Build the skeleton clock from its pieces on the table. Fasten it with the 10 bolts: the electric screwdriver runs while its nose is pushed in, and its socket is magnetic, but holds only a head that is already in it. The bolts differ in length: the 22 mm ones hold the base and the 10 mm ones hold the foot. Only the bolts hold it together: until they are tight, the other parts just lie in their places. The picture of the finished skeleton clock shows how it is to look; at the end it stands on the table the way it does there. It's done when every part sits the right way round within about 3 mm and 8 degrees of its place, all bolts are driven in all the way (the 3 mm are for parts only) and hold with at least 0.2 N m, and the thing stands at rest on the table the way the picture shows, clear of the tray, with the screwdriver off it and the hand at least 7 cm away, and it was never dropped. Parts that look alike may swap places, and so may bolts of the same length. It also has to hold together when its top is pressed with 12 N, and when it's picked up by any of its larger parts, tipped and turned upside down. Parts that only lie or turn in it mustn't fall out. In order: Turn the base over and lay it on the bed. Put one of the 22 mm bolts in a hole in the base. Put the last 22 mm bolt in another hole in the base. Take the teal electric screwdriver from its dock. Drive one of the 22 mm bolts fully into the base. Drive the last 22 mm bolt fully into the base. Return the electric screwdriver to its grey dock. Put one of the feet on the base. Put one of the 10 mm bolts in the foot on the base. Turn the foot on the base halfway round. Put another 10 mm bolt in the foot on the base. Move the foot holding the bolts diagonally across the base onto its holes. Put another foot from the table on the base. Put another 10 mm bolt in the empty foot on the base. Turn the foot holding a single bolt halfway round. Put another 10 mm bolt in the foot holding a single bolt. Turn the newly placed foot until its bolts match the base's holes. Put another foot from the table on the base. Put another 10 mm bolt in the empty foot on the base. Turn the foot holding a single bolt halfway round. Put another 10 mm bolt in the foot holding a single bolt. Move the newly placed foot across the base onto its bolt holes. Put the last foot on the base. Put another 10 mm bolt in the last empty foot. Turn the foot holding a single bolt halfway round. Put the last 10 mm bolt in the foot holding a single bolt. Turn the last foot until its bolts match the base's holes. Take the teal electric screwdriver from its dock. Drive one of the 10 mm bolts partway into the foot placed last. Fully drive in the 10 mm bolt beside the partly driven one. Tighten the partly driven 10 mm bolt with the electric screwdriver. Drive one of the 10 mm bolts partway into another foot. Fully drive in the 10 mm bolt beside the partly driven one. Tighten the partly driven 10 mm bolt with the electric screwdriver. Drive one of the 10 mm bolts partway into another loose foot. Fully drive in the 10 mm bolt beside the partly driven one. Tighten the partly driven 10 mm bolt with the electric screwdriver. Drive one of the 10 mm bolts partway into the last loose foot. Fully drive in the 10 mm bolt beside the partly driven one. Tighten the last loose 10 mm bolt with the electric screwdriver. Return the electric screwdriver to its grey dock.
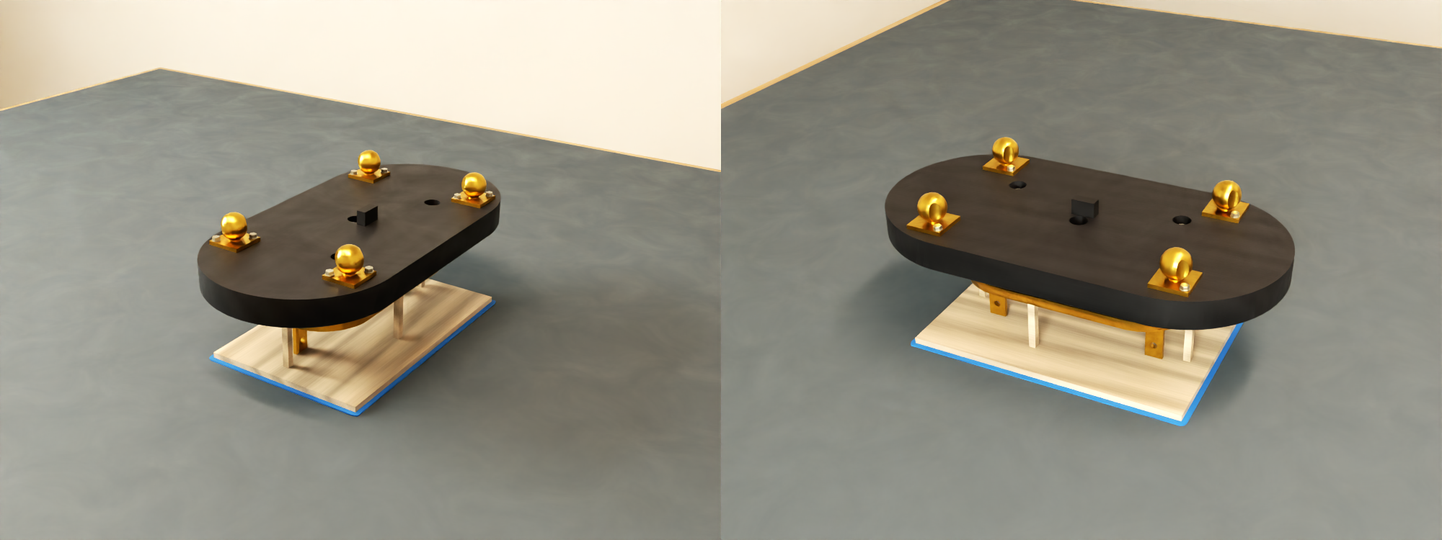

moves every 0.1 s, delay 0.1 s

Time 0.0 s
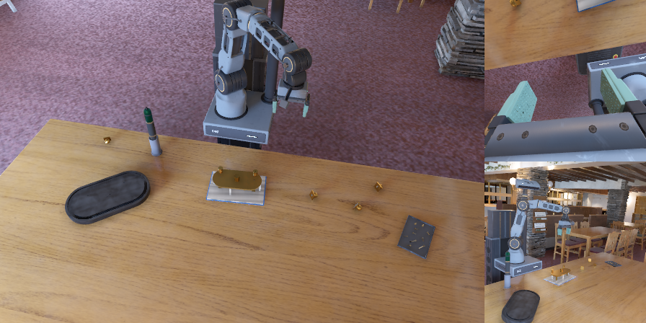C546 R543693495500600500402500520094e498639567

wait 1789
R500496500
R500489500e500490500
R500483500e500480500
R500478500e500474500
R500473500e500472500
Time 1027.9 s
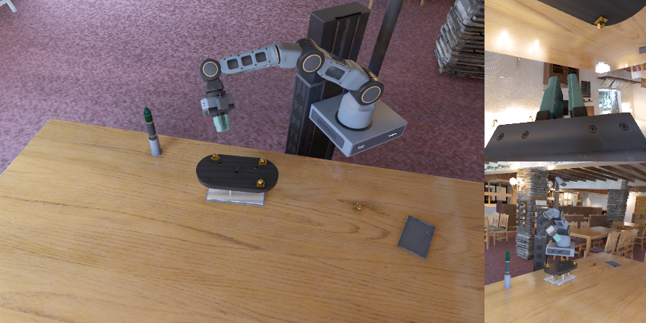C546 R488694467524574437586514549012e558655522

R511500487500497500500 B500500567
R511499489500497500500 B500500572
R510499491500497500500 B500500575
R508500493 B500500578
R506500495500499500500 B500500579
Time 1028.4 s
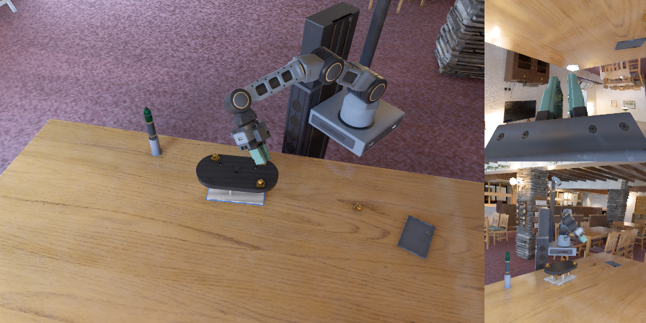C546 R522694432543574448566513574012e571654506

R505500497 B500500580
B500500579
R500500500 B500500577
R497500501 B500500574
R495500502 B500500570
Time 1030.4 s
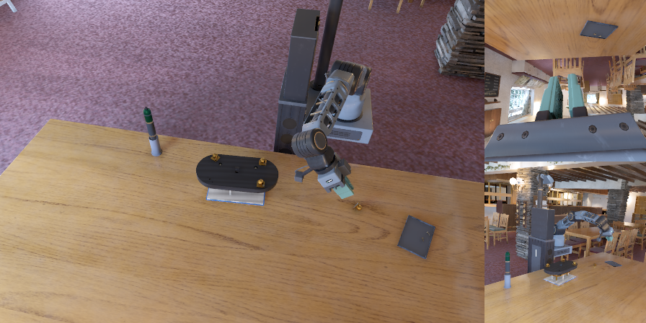C546 R573694406562574475523514596012e581656495

B439500500
B443500499
B449500500
B456500500
B468500500
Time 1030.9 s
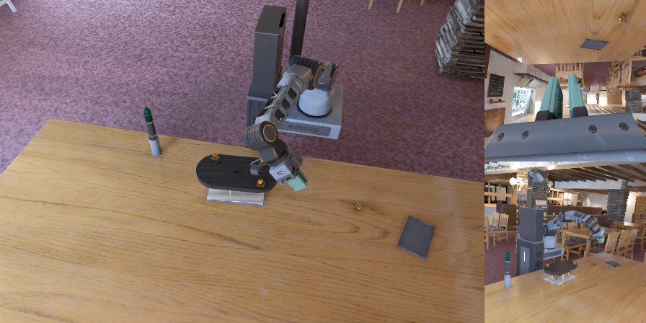C546 R542694413563574475523514596012e549656501

B481500500
B493500499
R500500500500501500500 B499500494
R493500501500502500500 B501500485
R484500503500503500500 B501500474
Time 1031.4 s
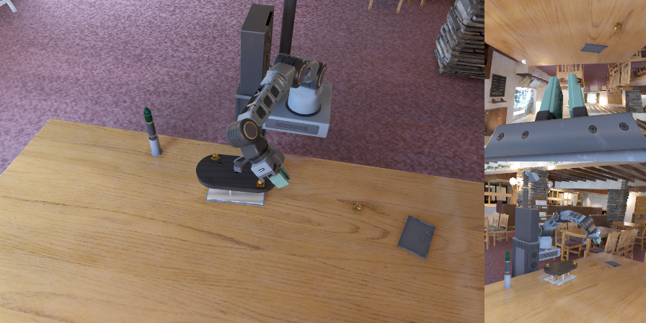C546 R531694415562574474524514596012e539656503

R480500504500503500500 B500500465
R479500505500504500500 B500500458
R480501506500504500500 B500500450
R483500506500503500500 B500500443
R483500506500503500500 B500500436
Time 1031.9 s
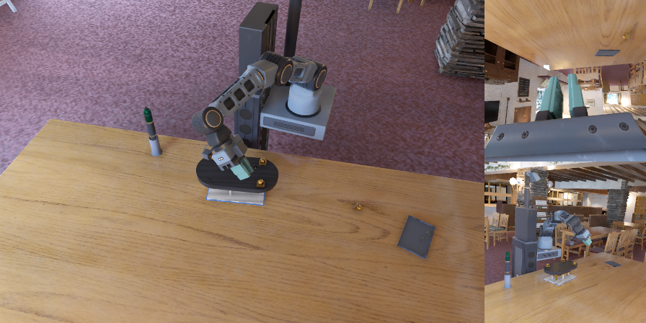C546 R501694423556574462543514589012e527658508

R485500507500503500500 B500500432
R489499507500503500500 B500500426
R490500507500503500500 B500500424
R493500505 B500500422
R496500504500501500500 B500500421
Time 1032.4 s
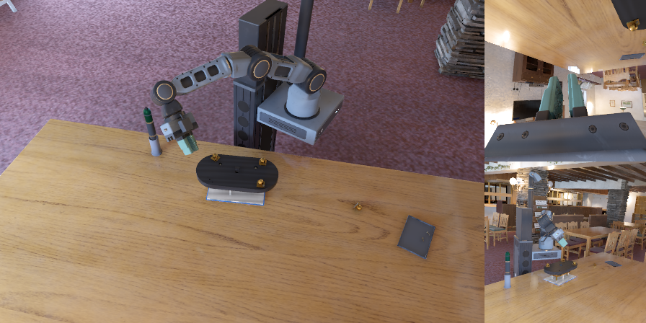C546 R458694449540574446569514571012e510659521

R497500503 B500500421
B500500421
B500500424
R502500497 B500500426
R503500496500499500500 B500500430
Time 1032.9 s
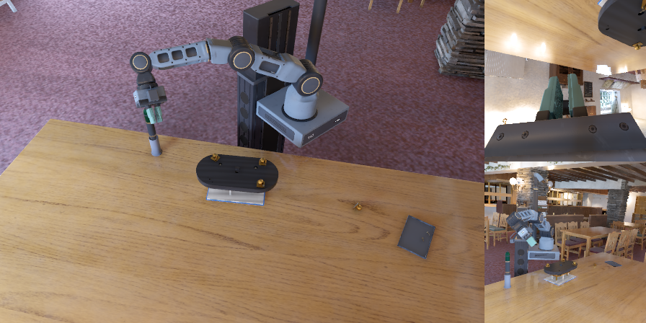C546 R426694484522574436588514546012e498660537

R505500493 B500500437
R506500489500498500500 B500500444
R507499486500497500500 B500500451
R506500485500497500500 B500500459
R506500484500497500500 B500500467
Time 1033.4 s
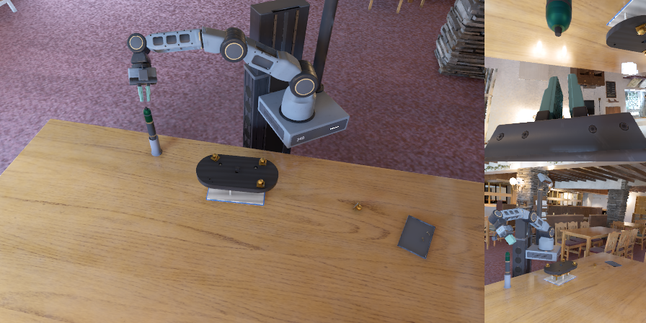C546 R413694512509574433595514527012e494659549

R507500482500496500500 B500500476
R508500480500496500500 B500500486
R508500480500496500500
R507499481500496500500
R505500486500497500500
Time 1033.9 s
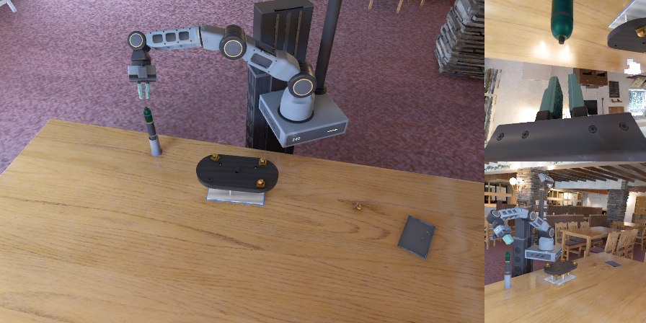C546 R412694513508574433595514527012e493657550

R503500492
R502500496500499500500
hold
R500500500
hold
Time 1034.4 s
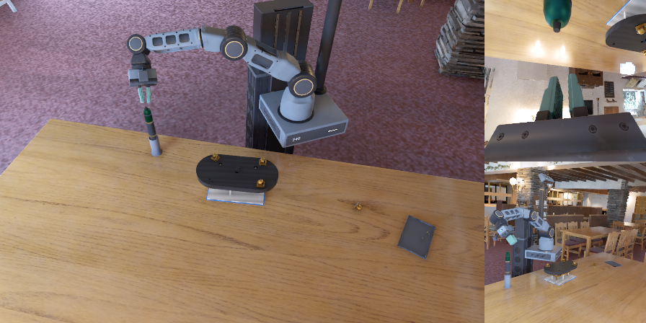C546 R414694509511574433594514530012e494656548

R500499501
hold
R500500500
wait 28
R501501498501500499500
R504505494502501498500
R508510488505503497503
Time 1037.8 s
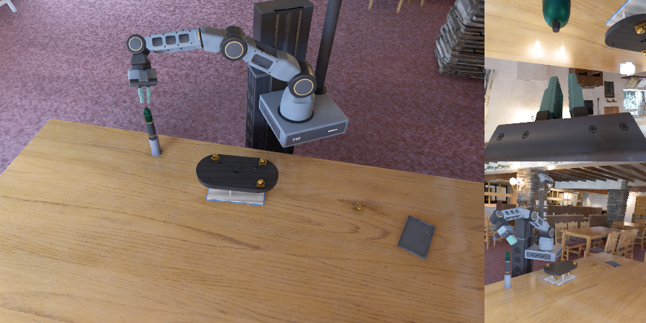C546 R414694508511574434595512530012e494657547

R515516481509504495500
R522523476513505494506
R528527474515506494500
R533529474517506495509
R536529477517505496500
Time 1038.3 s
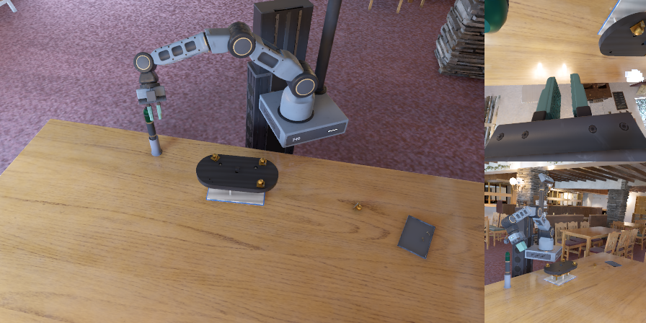C546 R426706496514586450598497522021e500649540

R539528481517504498500
R541527484516504500500
R543525487515503501505
R544524490515501503500
R546522492514500504503
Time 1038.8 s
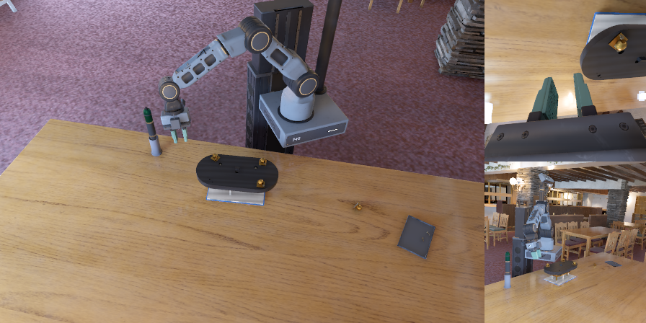C546 R448722487512597478599490512026e512640531

R547520495513499505500
R546519499511498506503
R545518501509497507500
R535515501506497505500
R517511501503499502500
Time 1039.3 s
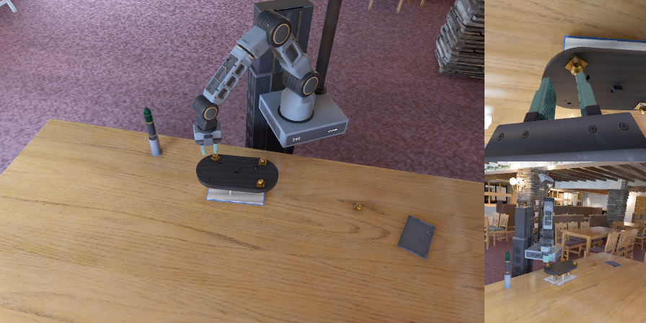C546 R473733485501600499599499514032e526632526

R503507500
R500503500
hold
R500500500
hold
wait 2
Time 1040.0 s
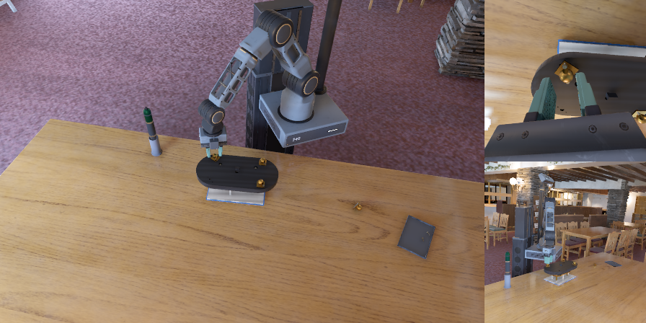C546 R476735485500600500599500514032e527631525

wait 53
R500501500
R500504502
R501507503
R501509502
R501509502
R501508501
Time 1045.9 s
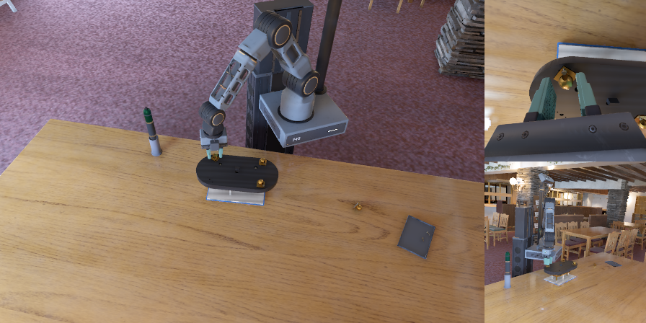C546 R476739486500600500599500514032e526632525

R500506500
R500504500
R500501500
hold
hold
hold
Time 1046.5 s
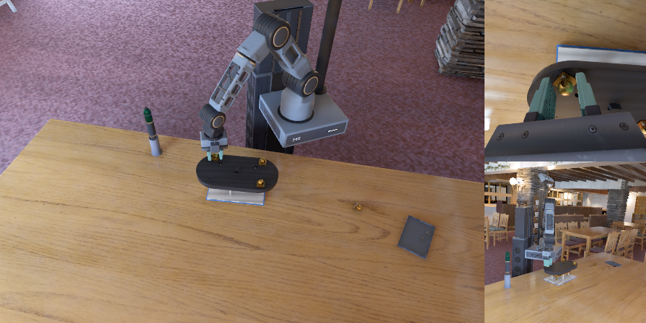C546 R476741486500600500599500514032e525633524

hold
hold
R500500500500500500496
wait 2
R500500500500500500496
hold
R500500500500500500496
hold
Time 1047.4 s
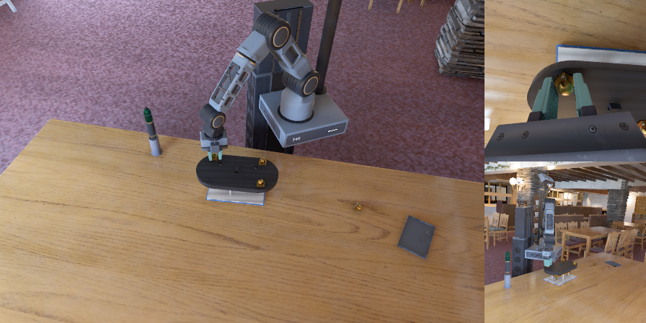C546 R476741486500600500599500514025e525633524

R500500500500500500496
hold
hold
hold
R500500500500500500496
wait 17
R500498500
R500495500
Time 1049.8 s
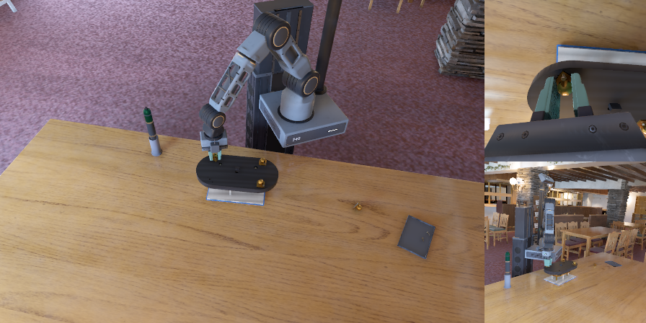C546 R476741486500600500599500514020e525633524

R500491498500498500500
R498486493500495500500
R496486482500490500500
R493492465500480500500
R493498453500474500500
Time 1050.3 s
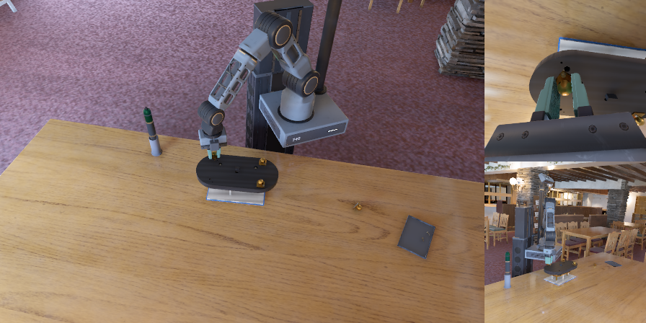C546 R475735482500600500597500523020e526632524

R495501454500474500500
R498500462500478500500
R499500474500485500500
R500501485499491500500
hold
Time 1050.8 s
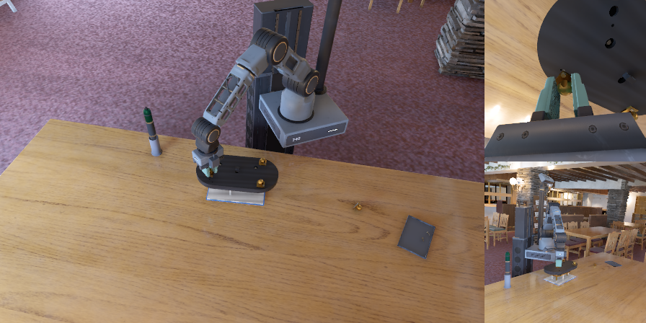C546 R472735461500600501579499561020e523641512

hold
hold
hold
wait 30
R500501499
R500504499
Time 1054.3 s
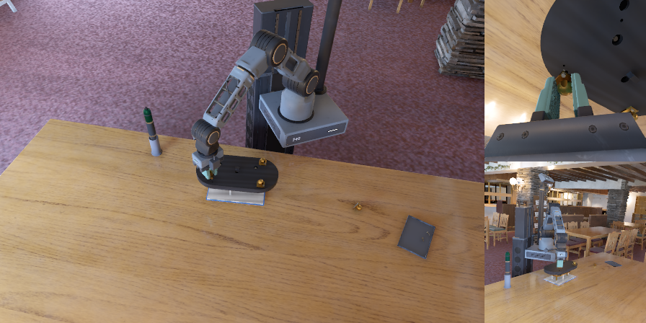C546 R472735459500600500577500563020e523641512

R500505500
R500505500
R500505500
R500505500
R500505500
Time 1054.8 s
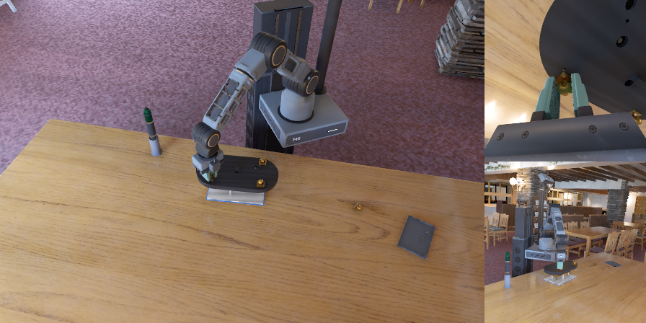C546 R472738459500600500577500563020e522643511

R500504500
R500503500
hold
hold
R500500500
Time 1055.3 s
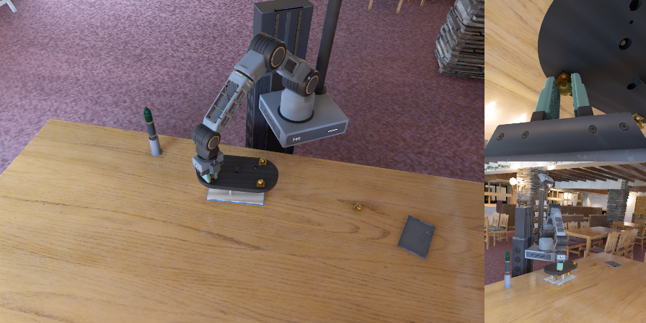C546 R472740459500600500577500563020e521643510

R501501501
hold
R500500500
hold
R500501499
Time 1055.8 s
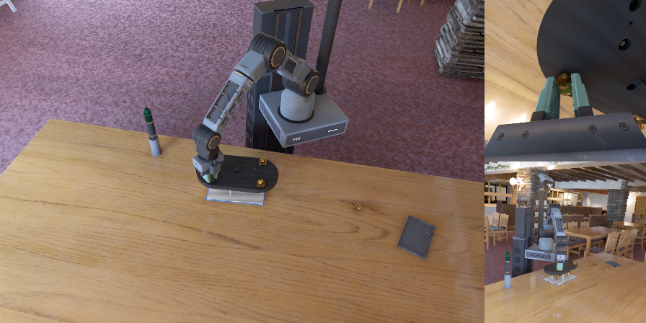C546 R473740459500600500577500563020e521643510

R500502500
R500502500
hold
R500501500
hold
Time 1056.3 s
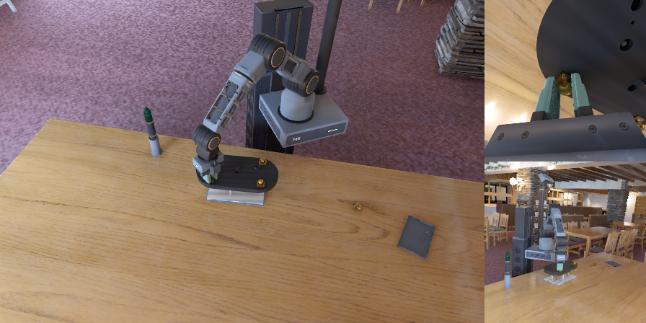C546 R473741459500600500577500563020e521644510

hold
hold
hold
hold
R500501500500500500514
